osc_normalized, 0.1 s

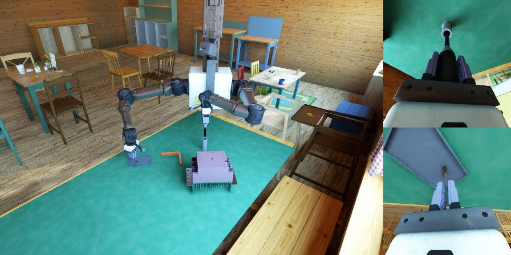R 420 -513 56, -2 -6 -100, 94 -34 0, 9. L 257 -29 252, -1 1 -100, -99 -11 1, 37. Base. Camera 1611 -75 1024, -85 -3 -53, -4 100 0

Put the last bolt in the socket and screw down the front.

[-0.002, 0.002, -0.058, 0.000, 0.000, 0.000, 0.79, 0.000, 0.000, 0.000, 0.000, 0.000, 0.000, 1.00, 0.000, 0.000, 0.000]
